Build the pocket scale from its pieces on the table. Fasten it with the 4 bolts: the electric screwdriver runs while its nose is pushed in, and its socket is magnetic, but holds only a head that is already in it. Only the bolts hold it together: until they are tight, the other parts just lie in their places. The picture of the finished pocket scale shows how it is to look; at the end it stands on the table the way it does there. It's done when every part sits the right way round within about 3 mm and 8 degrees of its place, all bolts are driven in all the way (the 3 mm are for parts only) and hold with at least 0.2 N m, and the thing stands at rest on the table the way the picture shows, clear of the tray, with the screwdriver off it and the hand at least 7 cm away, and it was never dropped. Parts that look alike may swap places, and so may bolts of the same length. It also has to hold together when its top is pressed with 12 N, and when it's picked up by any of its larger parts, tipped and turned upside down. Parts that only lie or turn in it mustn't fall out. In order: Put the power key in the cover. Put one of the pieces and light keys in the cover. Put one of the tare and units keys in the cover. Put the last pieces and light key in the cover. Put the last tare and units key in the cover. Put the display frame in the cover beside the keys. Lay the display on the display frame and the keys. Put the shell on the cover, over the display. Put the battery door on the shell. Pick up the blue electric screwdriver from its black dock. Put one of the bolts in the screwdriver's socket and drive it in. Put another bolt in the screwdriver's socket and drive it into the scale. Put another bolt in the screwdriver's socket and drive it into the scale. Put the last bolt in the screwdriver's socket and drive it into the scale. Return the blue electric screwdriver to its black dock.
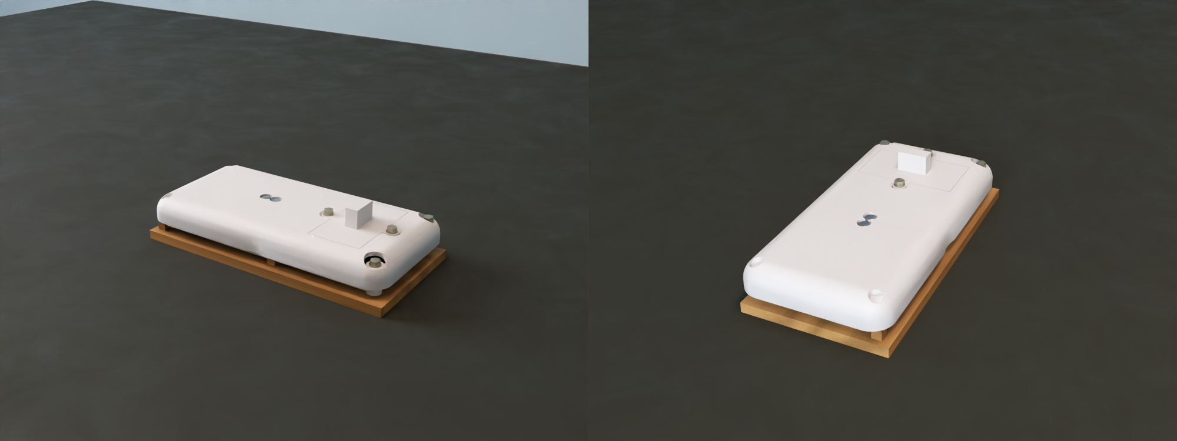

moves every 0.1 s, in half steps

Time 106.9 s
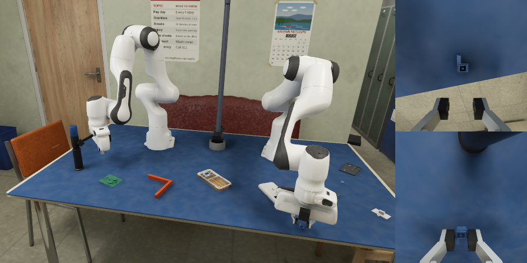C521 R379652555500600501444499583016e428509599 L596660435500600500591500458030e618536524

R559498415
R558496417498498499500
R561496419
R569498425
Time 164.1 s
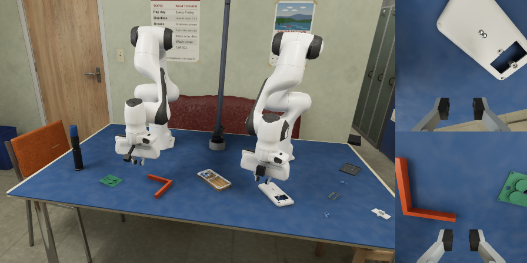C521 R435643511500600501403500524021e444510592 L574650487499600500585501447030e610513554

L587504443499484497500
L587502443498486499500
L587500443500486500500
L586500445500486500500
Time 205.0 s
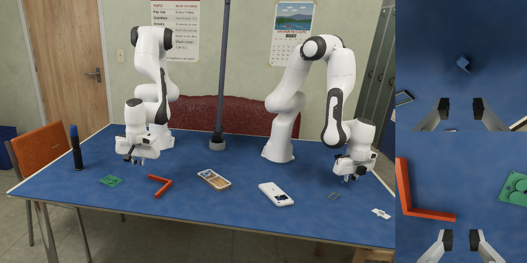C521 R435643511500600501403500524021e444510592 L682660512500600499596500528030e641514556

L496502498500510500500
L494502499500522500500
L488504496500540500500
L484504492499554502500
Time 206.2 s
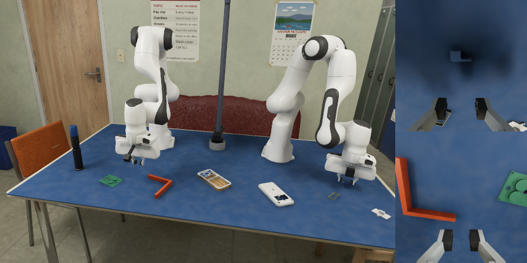C521 R435643511500600501403500524021e444510592 L676661509498600499589501454036e643515557

hold
hold
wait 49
L502502505
L506506514
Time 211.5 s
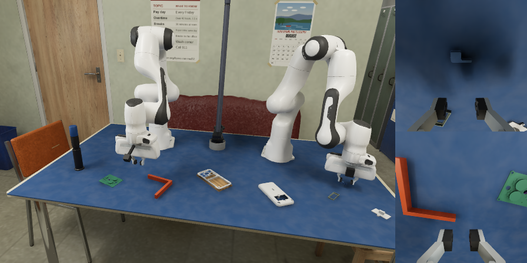C521 R435643511500600501403500524021e444510592 L676662510498600499589501455036e644515557

L511510530501500498500
L519516546501502498500
L522518549501502498500
L518520540
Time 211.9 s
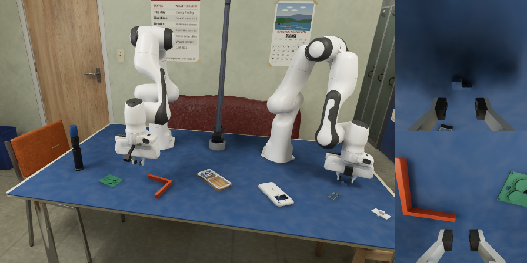C521 R435643511500600501403500524021e444510592 L680665518500600499589500454036e647516557

L510518525501500498500
L504516509
L500514500
L499510497
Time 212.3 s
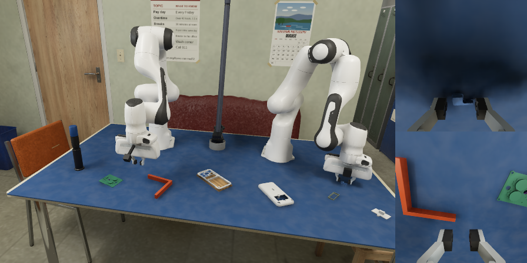C521 R435643511500600501403500524021e444510592 L681668520500600500589500454036e650518555

L500504500
hold
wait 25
L501500498500500500497
hold
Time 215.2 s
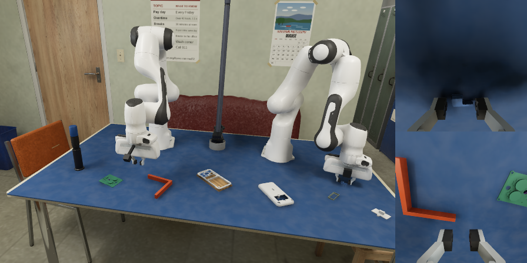C521 R435643511500600501403500524021e444510592 L681668520500600500589500454034e650518555

hold
L500500500500500500497
hold
L500500500500500500497
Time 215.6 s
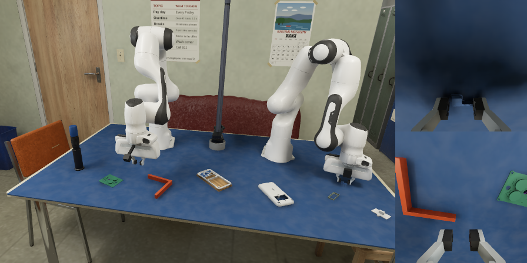C521 R435643511500600501403500524021e444510592 L681668520500600500589500454027e650518555

hold
L500500500500500500497
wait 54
R500498500500498500503 L500500500500500500493
R507494499496494496500 L500488500
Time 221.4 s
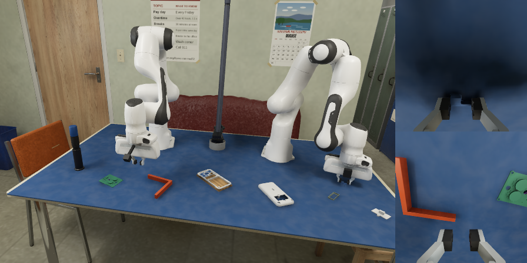C521 R435643511500600501403500524024e444510592 L681668520500600500589500454026e650518555

R520490497492486489500 L498472499
R538482497487474478500 L490448497501498507500
R554474496480464468500 L477428497504498515500
R563466496476460463500 L461420494504496522500
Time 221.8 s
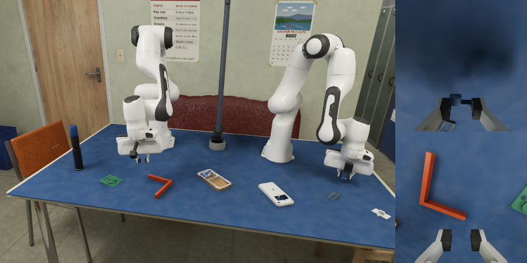C521 R443639510516598492402516506024e444509596 L679659520495600500589504455026e643512564

R564466497476458463500 L443424493505496525500
R564464497474456462500 L424436491508496529500
R565464499474456462500 L410450488507496530500
R568462499472456461500 L399466487509496531500
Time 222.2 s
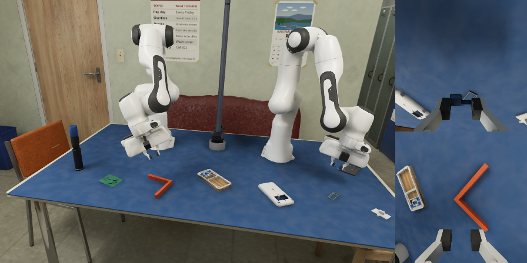C521 R457632509545588484413539470024e444507601 L664646518476597504588523459026e628506575

R567460496469458460500 L395474487507496530500
R567458496463462461500 L393478486508496529500
R567456496461466462500 L392478483508496529500
R567456496456470462500 L389478484508496529500
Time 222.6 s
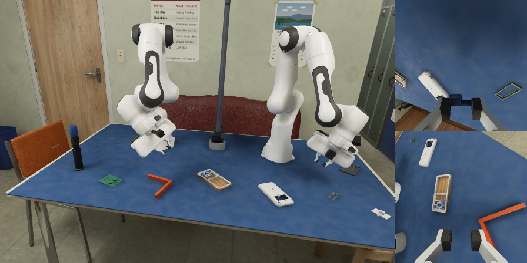C521 R471623508572567480439547436024e443507602 L642641516458590509583543464026e621505578

R565458495452472462500 L389480484507496530500
R564462497449476463500 L391482485505494530500
R564462497449480463500 L393482486505494530500
R564462498450480461500 L392482488506496528500
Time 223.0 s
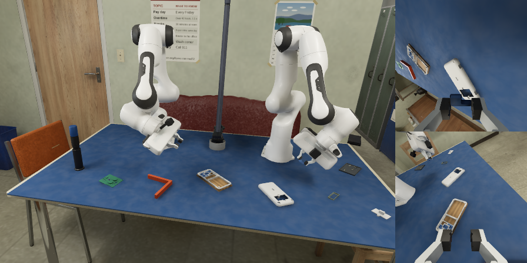C521 R485615507589538476463531413024e444507600 L619637513440580511574560469026e618505579

R564462498449480463500 L390482487508496529500
R559468498455482466500 L390482487508496529500
R555472498462486469500 L391482485507496530500
R548484498473490478500 L390484487508496529500
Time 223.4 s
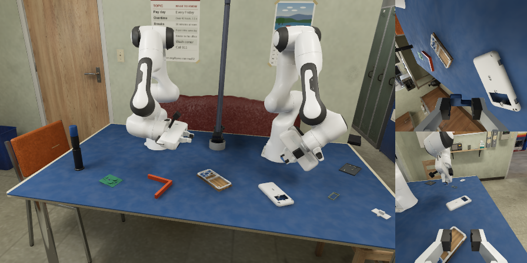C521 R498607507598509480479506402024e445510593 L596633511426566514562575475026e618506577

R545494496486494488500 L392484488508496529500
R538500497496496496500 L394482489508496529500
R529500497499498497500 L396480488510498530500
R516500499 L395480485511498528500
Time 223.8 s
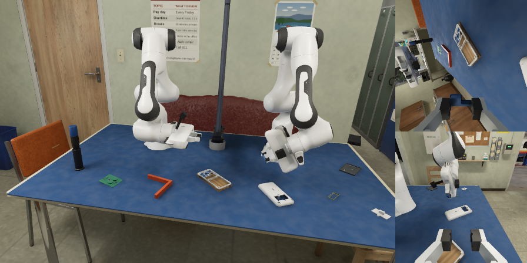C521 R506606505598502483483500402024e447511589 L574629509414549517546587482026e617507570

L393482486511498528500
R500500500 L393482486508496529500
L393480486508496529500e507518445
L394480484509496527500
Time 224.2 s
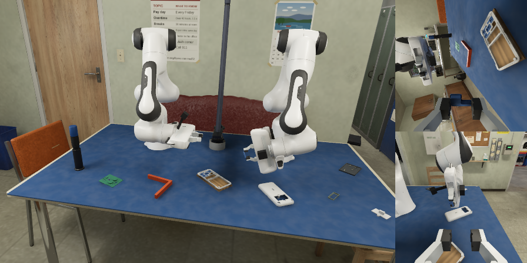C521 R507606505598502483483500402024e447512589 L552626506406530518529595489026e618510560

L395480485511498528500
L397484486511498528500
L401486488509496527500
L412488492507496521500
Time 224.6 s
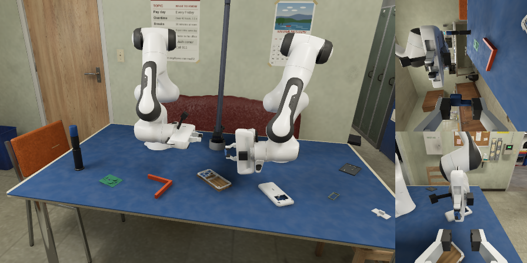C521 R507606506598502483483500402024e447512589 L530622503402510519510599496026e618516547

L428490495505498516500
L443494498504498509500
L452496502502498505500
L460498504501498503500
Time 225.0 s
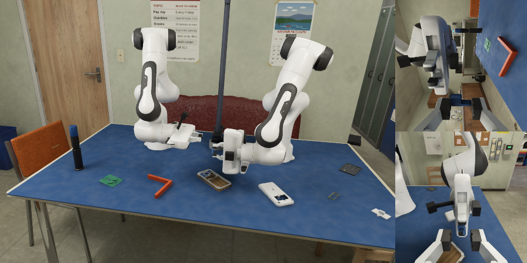C521 R507606506598502483483500402024e447512589 L517620503402502518502600499026e616520541

L471502503
L483502503
hold
hold
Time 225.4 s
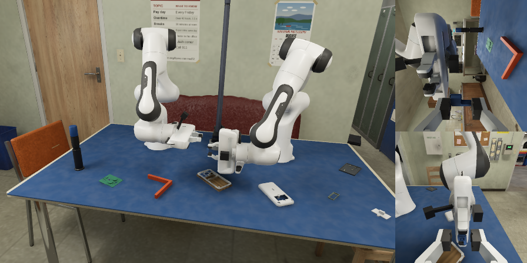C521 R507606506598502483483500402024e447512589 L513620504402501517501600500026e615521539

hold
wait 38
R503506499
R505518498e513506488
R510532498497500501500
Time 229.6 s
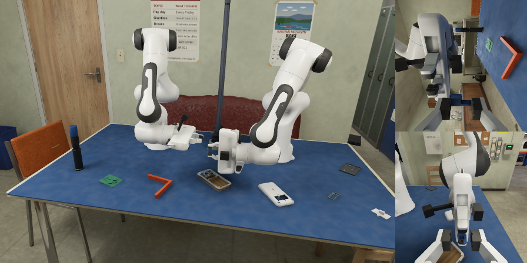C521 R507609505598502483483500402024e448512587 L513620504402501517501600500026e615521539

R514548498
R518552496497500501500
R518544496497500501500
R515526496
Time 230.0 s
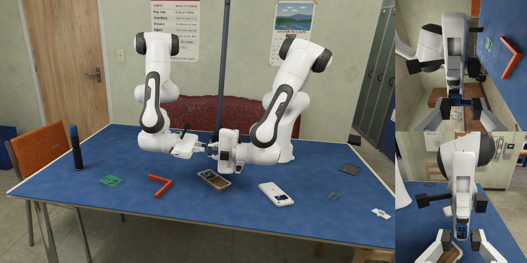C521 R511618504599502483483497402024e452517579 L513621504402502517502600500026e615521539

R514512498
R513502497
R508498497
R504500497
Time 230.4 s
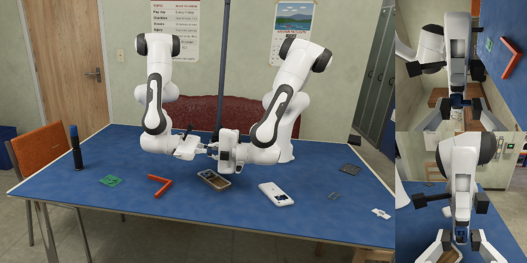C521 R513619504598502483483497402024e453518578 L513620504402501517501600500026e615521539

hold
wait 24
R500500500500500500497
hold
hold
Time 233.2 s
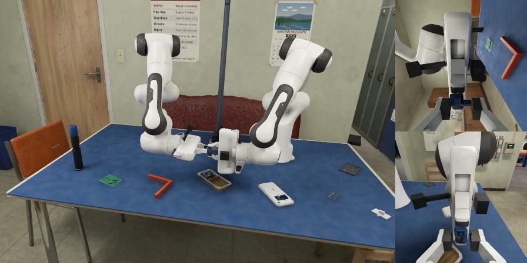C521 R513619504598502483483497402021e453518578 L513620504402501517501600500026e615521539

R500500500500500500497
hold
R500500500500500500497
hold
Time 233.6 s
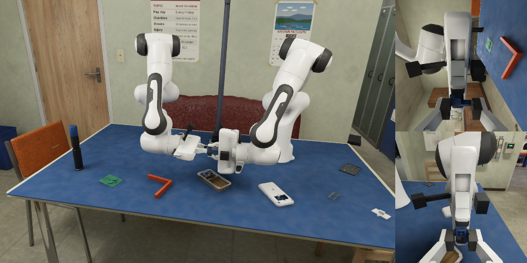C521 R513619504598502483483497402016e453518578 L513620504402501517501600500026e615521539

R500500500500500500497
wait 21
L500500500500500500515
L500500500500500500509
hold
hold
hold
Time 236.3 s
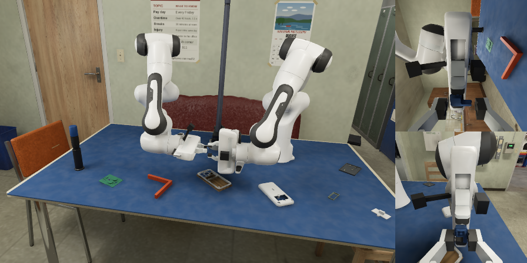C521 R513619504598502483483497402016e453518578 L513621504402501517501600500035e615521539

hold
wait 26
R500498500500500500494
R489498504 L510500498
R477500506499500502494 L524500497
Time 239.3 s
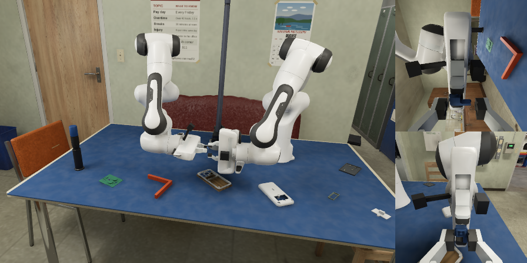C521 R512619504598502483483497402016e453517578 L514620504402501518501600500035e615521539

R462508512497500510500 L544502493498502499500
R459516519495496520500 L558504491496502496500
R478534525489494535500 L576512491486504488500
R504548531485492551500 L589520493476508481516
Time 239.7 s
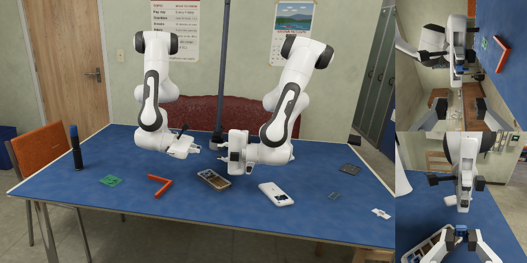C521 R505623508598515484485491402016e451515582 L526622502402506518505600495035e618518543

R522554536483490561500 L596524492468512475500
R524552537484488563500 L598524493464514473500
R526552538484486563500 L598524493463514470500
R524552537485486562500 L599526494463514470500
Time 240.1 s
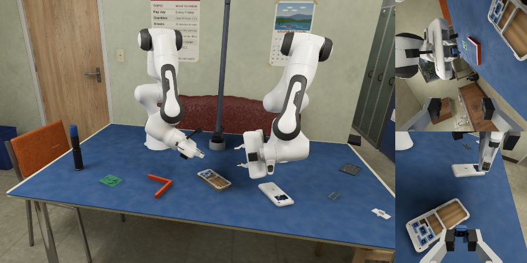C521 R510634515584553488501476403016e455512589 L546627500407529522522593470051e619513552

R524554537486482563500 L599526494462514469500
R523556539491480563500 L602528493462514469500
R521554538491478563500 L603528492464516469500
R520552535492476561500 L601530491466516469500
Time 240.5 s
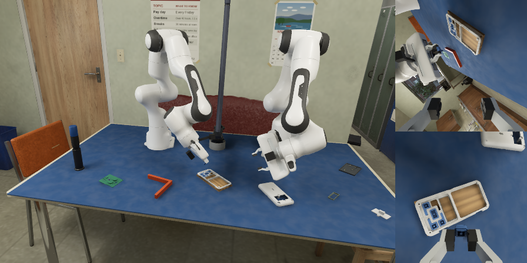C521 R514645523555583494526475407016e463513590 L568632498418553519535575443051e619510560

R522550536493476559500e563520507 L598530491468518470500
R524546537494476555500e576520523 L596528492471520469500
R526542538496476552500 L598526493473524469500
R523540534498476548500 L599526494474528467500
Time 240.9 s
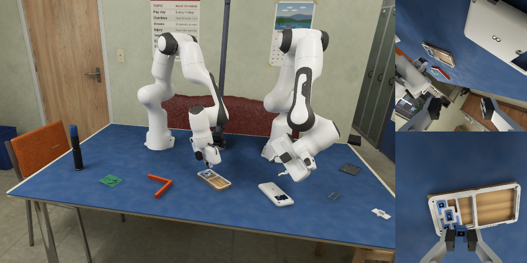C521 R518655530519598499550490414016e477517593 L588638497433573516538552424051e620508564

R516538526498480535500 L606526495477530466500
R510534516498488521500 L607526496477530466500
R503530508499494511500 L606526495479530467500
R503522504500498504500e524516501 L601524495479530467500
